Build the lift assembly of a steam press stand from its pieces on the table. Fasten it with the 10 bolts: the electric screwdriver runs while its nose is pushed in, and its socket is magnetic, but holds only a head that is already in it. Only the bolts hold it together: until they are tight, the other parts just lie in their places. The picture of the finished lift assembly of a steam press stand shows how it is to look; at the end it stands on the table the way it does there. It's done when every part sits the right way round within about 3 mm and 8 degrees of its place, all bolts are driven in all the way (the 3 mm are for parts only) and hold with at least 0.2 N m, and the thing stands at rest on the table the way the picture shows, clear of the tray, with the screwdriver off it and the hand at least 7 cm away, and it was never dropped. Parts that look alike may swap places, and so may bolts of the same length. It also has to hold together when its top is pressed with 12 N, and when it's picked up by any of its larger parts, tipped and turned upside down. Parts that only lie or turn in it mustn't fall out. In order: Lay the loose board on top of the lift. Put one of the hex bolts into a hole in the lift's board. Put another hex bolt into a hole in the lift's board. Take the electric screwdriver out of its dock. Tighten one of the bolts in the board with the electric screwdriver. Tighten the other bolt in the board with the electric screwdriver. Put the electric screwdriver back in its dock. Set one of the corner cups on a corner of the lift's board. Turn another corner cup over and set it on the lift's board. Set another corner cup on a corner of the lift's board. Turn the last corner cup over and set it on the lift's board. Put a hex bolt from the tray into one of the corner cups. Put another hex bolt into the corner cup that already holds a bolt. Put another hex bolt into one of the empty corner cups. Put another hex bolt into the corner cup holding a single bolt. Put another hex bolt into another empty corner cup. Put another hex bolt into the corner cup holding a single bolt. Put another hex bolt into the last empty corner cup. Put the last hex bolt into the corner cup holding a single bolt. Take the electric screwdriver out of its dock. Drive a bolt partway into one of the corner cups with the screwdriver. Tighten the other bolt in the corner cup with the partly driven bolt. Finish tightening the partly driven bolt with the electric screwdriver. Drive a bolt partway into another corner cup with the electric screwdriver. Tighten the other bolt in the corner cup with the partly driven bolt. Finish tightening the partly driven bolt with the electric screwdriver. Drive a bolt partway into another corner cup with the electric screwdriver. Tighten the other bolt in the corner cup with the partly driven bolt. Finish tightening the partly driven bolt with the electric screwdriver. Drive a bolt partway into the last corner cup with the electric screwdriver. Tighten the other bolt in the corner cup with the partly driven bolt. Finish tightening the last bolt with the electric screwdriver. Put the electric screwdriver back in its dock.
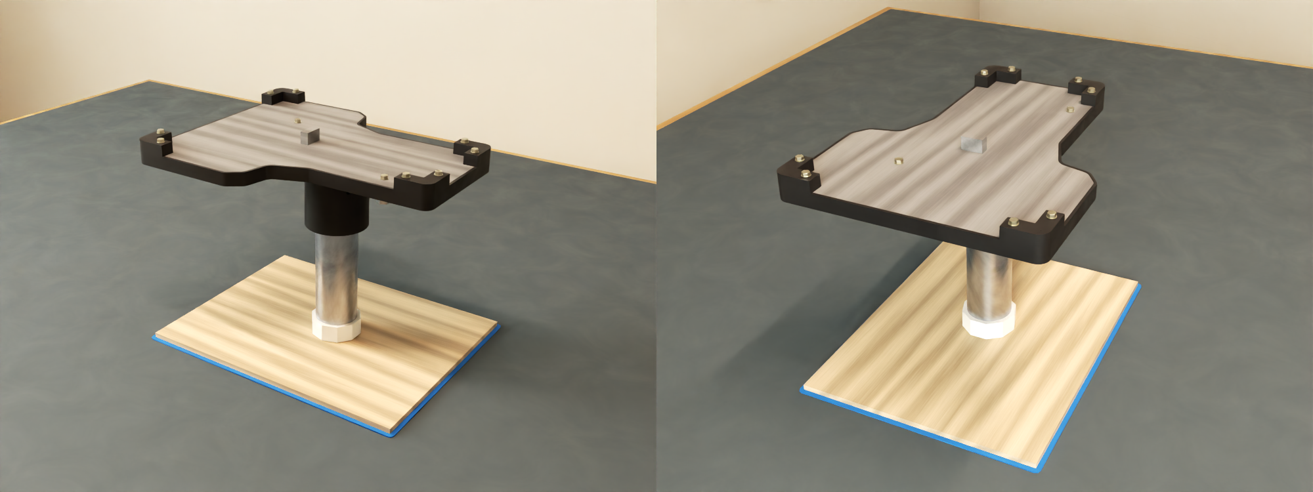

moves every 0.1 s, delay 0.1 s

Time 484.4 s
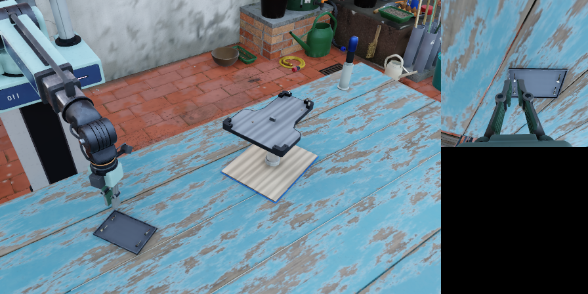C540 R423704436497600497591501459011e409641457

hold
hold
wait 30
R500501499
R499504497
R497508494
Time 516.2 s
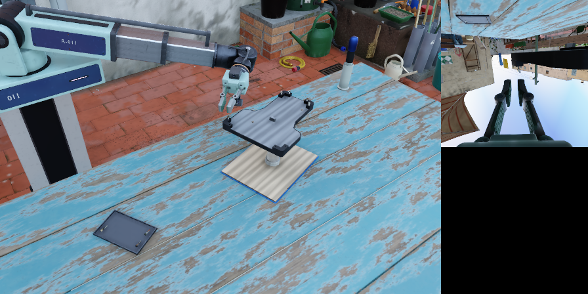C540 R501658486470517406595498469012e493645539

R467504460522503499503
R466506459523503497503
R465507460522503496495
R466508460522503495500
R468511460522503494500
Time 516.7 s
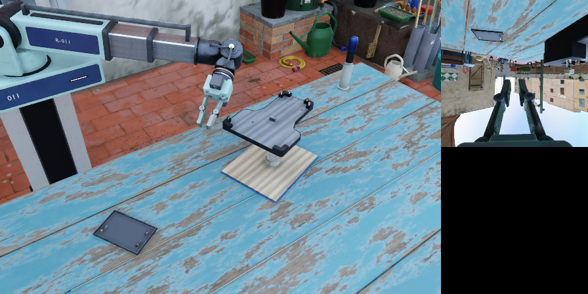C540 R487660468467548419594506466015e480631518

R469516461522503494500
R471523463522502494500
R473530466521502494500
R474534468521502493500
R475537470521503493500
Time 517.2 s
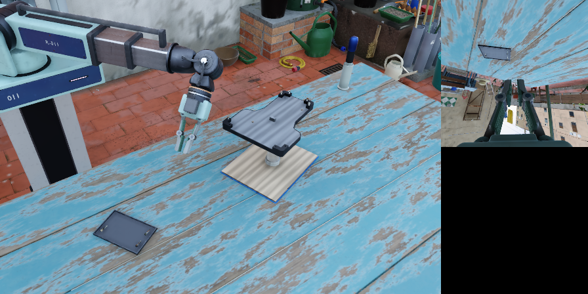C540 R472669450470576442593510465011e466625492

R474538470521504492500
R474540469520504491500
R473540469519505489500
R474540469519506488500
R475537470517506487500
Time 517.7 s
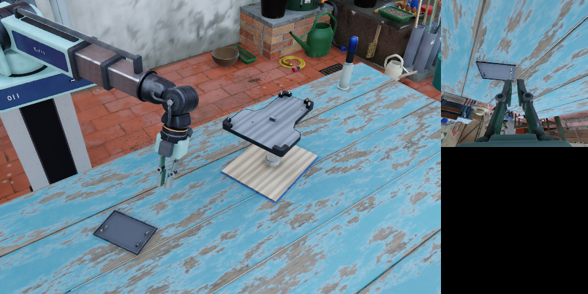C540 R460687436479594472592509463011e451632466

R476534472515506488500
R479528478512506489500
R484522484509505492500
R491514490505503495500
R495507495503501497500
